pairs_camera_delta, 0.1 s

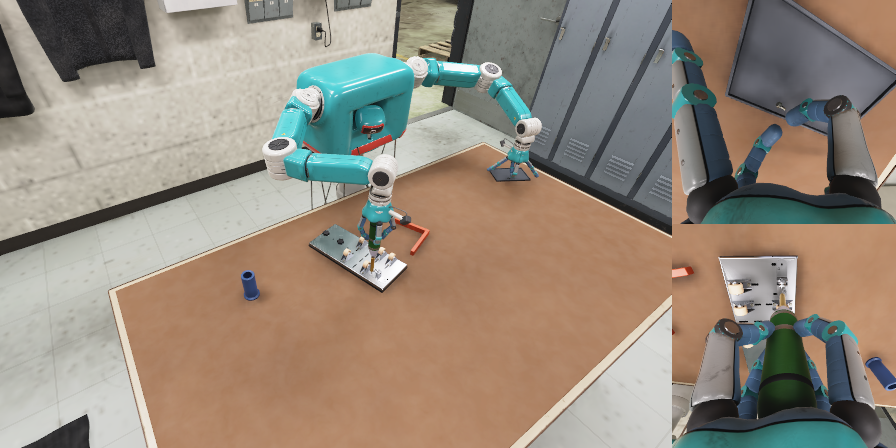R 111 34 1075, -3 77 64, -100 1 -7, 28, tips 0 -21 121, 22 0 122, 0 20 123, -19 0 122. L 742 -209 1590, 0 76 64, 27 -62 74, 11, tips 0 12 111, 93 0 111, 0 -12 111, -96 0 109. Base. Camera 895, 0 -76 -65

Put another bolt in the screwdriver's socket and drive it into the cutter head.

R: position x=+1 y=+1 z=+1 rotation rx=+0.0 ry=+0.1 rz=+0.0 grip=-15 thumb thumb_x=+0 thumb_y=+30 thumb_z=-20 index index_x=-43 index_y=-1 index_z=-39 middle middle_x=+2 middle_y=-43 middle_z=-38 ring ring_x=+41 ring_y=-1 ring_z=-36 | L: position x=+0 y=+0 z=+0 grip=+1 thumb thumb_x=+0 thumb_y=+0 thumb_z=+0 index index_x=+3 index_y=+0 index_z=-3 middle middle_x=+0 middle_y=+0 middle_z=+0 ring ring_x=+0 ring_y=+0 ring_z=+0 | base forward=+0 left=+0 turn_left=+0.0
